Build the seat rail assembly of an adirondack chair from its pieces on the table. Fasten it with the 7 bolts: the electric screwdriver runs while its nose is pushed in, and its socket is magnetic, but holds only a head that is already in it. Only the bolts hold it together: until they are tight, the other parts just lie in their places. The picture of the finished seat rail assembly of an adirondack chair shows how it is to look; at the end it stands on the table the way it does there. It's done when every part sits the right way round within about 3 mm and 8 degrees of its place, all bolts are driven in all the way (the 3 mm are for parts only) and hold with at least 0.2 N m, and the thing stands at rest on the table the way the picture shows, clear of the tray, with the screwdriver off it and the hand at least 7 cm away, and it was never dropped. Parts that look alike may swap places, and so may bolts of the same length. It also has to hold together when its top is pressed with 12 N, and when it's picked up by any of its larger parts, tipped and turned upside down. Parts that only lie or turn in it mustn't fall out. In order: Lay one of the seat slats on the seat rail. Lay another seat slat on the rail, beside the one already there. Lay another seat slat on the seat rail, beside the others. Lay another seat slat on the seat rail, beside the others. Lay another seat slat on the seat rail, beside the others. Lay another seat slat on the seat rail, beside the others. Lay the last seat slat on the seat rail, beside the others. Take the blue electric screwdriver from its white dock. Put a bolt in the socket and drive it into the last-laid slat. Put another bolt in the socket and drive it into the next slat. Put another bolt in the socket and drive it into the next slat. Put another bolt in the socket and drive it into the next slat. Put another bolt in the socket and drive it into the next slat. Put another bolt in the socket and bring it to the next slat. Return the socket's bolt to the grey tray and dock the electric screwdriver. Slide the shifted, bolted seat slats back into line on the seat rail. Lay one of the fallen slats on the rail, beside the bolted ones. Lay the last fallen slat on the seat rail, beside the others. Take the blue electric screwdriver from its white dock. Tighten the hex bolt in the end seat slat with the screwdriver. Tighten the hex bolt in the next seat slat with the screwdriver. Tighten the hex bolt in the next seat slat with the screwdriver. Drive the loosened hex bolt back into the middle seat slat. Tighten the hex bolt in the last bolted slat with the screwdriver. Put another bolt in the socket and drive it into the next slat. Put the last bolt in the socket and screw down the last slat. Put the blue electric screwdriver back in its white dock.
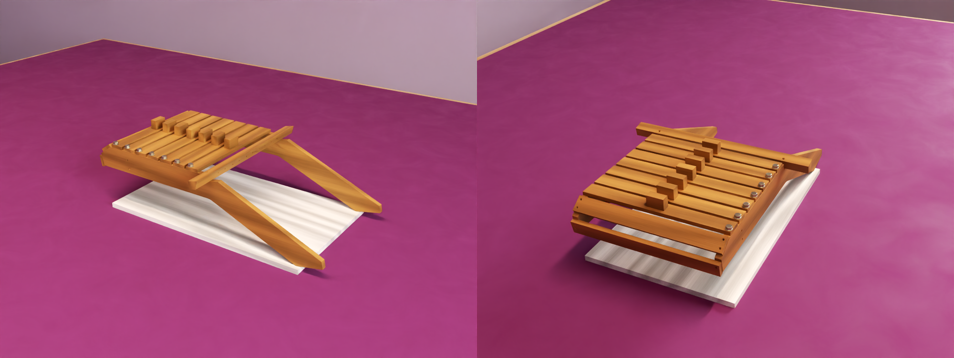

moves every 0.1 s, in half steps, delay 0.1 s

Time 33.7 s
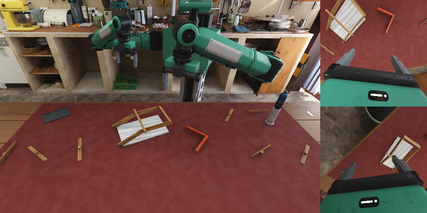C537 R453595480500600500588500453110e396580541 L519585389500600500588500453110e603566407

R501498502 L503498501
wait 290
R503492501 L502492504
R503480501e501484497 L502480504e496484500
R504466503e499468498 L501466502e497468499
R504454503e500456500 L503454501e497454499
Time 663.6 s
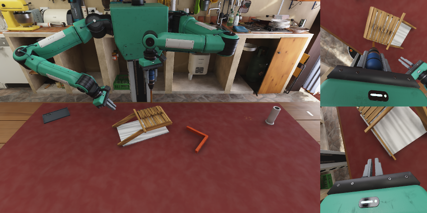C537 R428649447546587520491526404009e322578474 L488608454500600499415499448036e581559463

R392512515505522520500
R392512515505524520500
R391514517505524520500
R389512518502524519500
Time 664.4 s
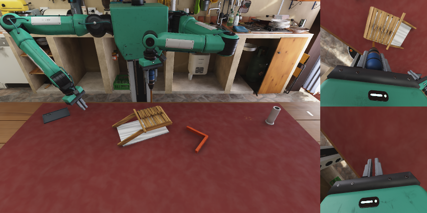C537 R382654454526596512452523416009e311543493 L488608454500600499415499448036e581559463

R396510519499526516500
R395510517499526516500
R398510518500526518500
R395510517499526516500
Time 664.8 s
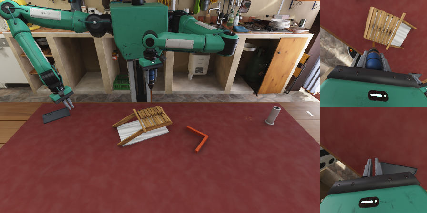C537 R359657457516598507434516427009e311531499 L488608454500600499415499448036e581559463

R395514517497526517500
R394518520497526517500
R400516519496524515500
R409516517495522513500
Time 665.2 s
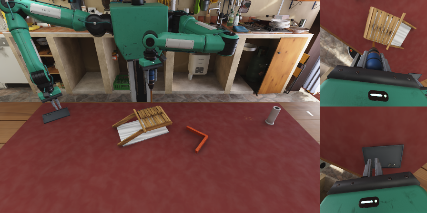C537 R337660461506600503420507441009e313525501 L488608454500600499415499448036e581559463

R422520518496518511500
R444526514497514508500
R463530507498508505500
R481526502499504503500
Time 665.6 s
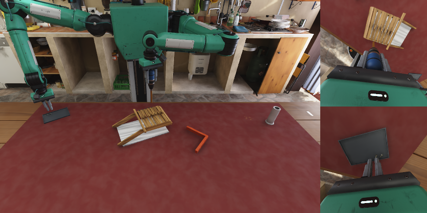C537 R324666463501600501414501449009e312526500 L488608454500600499415499448036e581559463

R495518503
R501510502
hold
hold
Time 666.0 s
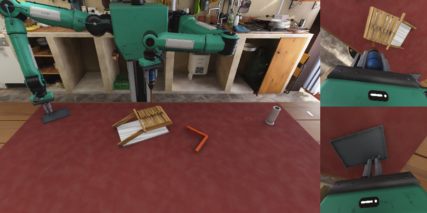C537 R323669463500600501413500450009e312529499 L488608454500600499415499448036e581559463

hold
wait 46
R504500498498502501500
R506500495498504501500
R505500493500506500500
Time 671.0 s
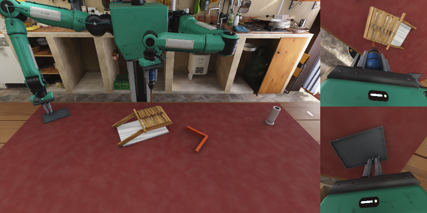C537 R324669462500600500413500451009e312530499 L488608454500600499415499448036e581559463

R504500494500506500500
R505500496500506500500
R506500495500506500500
R508500494500506500500
